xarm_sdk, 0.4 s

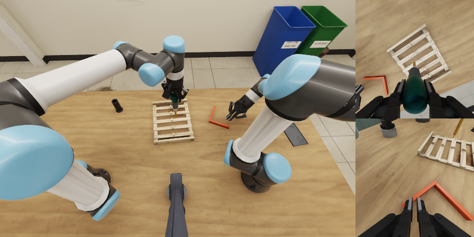R 395 -337 81, -35 62 -71, 87 49 0, 8. L 405 -6 263, -1 0 -100, 47 88 0, 37. Camera -91 -2 850, 53 -2 -85, -3 -100 0
right.set_servo_cartesian([395.2, -337.3, 80.6, -179.8, -45.1, 119.3])
right.set_gripper_position(77)
left.set_servo_cartesian([404.9, -6.3, 262.7, -179.9, -0.3, 151.8])
left.set_gripper_position(368)

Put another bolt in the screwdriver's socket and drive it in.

right.set_servo_cartesian([374.8, -428.8, 82.7, -179.3, -32.5, 108.4])
right.set_gripper_position(88)
left.set_servo_cartesian([409.5, 87.4, 258.1, -180.3, -0.6, 143.9])
left.set_gripper_position(271)
